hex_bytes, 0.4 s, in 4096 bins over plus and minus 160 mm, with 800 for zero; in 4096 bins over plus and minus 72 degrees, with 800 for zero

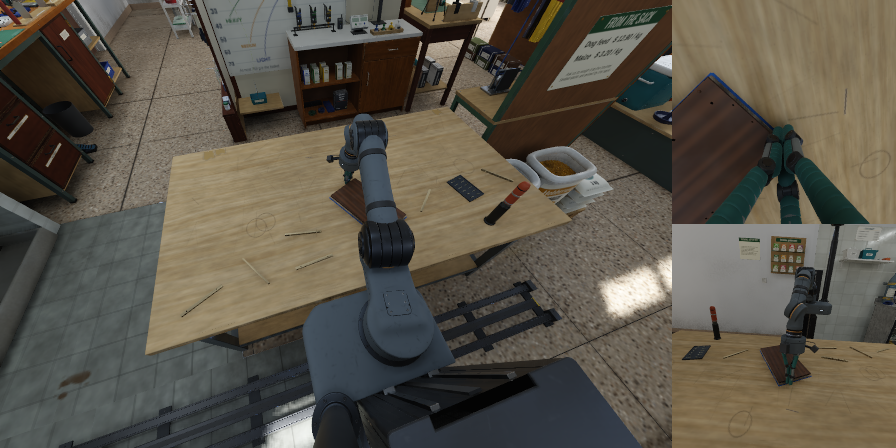R 55 786 785, -6 98 20, -69 -18 70, 2. Base. Camera 807, 0 83 56, 100 0 0

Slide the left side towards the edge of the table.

8876F07CA88F84E7FEFFF800800800
